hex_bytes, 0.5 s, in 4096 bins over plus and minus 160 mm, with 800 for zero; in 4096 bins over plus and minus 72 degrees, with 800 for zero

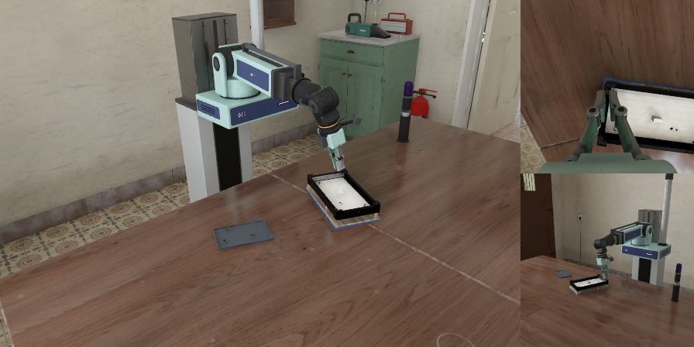R 222 585 1215, 25 96 11, 41 0 -91, 6. Base. Camera 658, -2 44 90, 100 5 0

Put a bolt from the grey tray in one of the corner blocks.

7F3805831800800800F20800800800
